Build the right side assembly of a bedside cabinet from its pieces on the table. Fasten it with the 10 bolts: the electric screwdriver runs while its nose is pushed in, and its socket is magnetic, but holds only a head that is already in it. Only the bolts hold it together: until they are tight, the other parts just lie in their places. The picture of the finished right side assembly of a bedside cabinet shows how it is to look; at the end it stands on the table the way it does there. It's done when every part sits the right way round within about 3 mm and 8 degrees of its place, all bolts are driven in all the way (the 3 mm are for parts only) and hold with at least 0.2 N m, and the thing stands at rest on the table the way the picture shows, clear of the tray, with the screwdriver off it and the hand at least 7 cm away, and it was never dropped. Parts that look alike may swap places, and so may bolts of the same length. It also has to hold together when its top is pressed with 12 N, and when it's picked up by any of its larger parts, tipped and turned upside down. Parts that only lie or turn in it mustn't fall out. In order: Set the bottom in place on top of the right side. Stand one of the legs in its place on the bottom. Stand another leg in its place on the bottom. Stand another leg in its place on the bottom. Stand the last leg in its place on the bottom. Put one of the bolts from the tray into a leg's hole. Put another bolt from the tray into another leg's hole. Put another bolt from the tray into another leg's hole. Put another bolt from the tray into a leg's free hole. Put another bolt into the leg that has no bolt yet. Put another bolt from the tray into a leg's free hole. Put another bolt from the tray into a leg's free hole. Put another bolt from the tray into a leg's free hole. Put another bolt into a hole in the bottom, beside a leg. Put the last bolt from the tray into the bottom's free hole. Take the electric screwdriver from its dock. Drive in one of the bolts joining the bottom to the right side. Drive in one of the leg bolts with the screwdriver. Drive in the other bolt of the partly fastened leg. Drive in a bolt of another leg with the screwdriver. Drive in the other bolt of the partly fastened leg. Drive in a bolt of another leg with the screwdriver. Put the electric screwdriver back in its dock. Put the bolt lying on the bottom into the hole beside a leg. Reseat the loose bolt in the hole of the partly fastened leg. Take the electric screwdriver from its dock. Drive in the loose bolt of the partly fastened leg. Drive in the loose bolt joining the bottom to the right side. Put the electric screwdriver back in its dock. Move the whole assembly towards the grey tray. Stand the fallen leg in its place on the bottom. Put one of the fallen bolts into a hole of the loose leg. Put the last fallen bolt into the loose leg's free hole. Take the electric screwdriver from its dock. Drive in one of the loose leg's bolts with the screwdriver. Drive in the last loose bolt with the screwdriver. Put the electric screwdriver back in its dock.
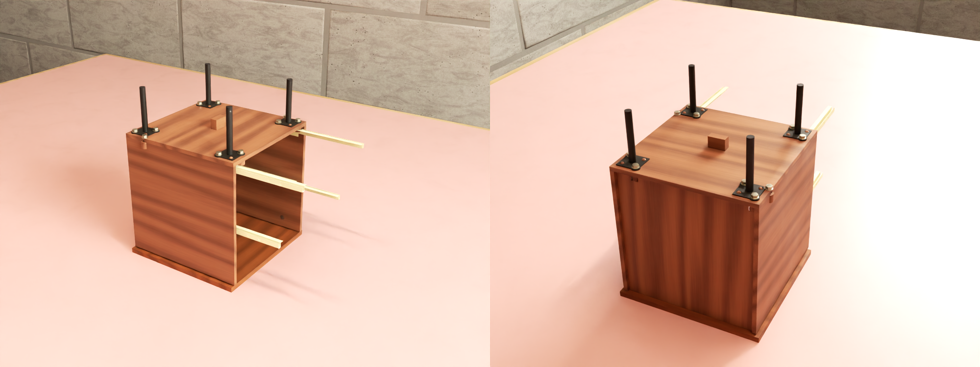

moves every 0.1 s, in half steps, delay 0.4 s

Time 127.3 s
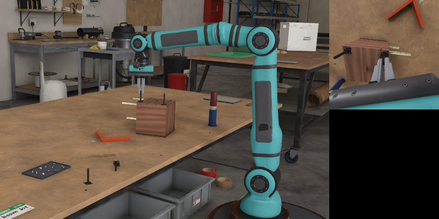C512 R476585753501600501400501498006

R502498499
hold
hold
hold
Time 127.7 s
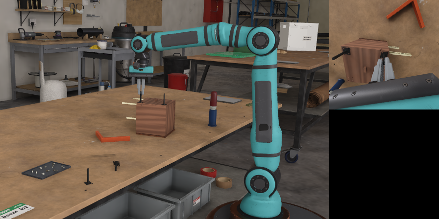C512 R476586753500600501400501498006

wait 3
R502498499500500500514
R502498499498500501512
hold
hold
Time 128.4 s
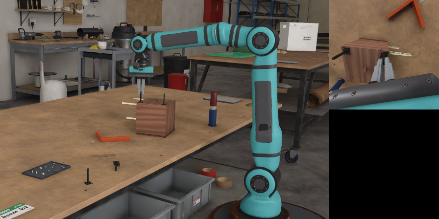C512 R476586753501600501400501498006

R502490499
R502472499
R504460499
R504454499
